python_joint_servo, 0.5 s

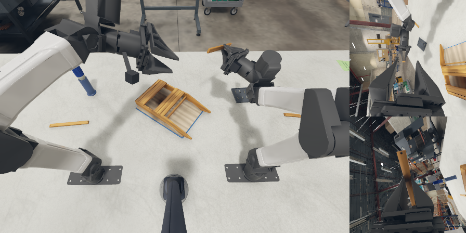R joints 2 -10 145 -54 50 -66, 476 -208 1017, 73 67 13, -11 30 -95, 15. L joints 31 -12 97 36 45 63, 274 2 1101, 17 -92 -36, 2 37 -93, 44. Camera -90 -1 1392, 55 -1 -84, -2 -100 0
right.servo_j([0.029, -0.182, 2.530, -0.946, 0.867, -1.159])
right.gripper.move(0.015)
left.servo_j([0.536, -0.215, 1.697, 0.627, 0.791, 1.092])
left.gripper.move(0.044)

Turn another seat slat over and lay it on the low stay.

right.servo_j([0.224, -0.251, 2.633, -1.226, 0.766, -1.083])
right.gripper.move(0.011)
